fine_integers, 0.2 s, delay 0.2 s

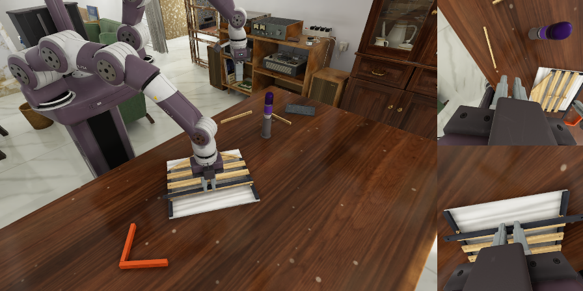R 573 -67 837, -1 0 -100, -71 -71 1, 17. L 446 370 1026, 2 0 -100, 65 -76 1, 15. Base. Camera 903 -468 1423, -45 64 -63, 84 54 -5
57258,-6715,83667,28994,-11961,-138,1677,44623,37009,102560,29446,10805,269,1477,0,0,0

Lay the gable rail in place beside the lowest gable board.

57351,-5346,81541,28987,-12200,-64,0,44650,36999,102549,29453,10809,253,1477,-7,-3,3
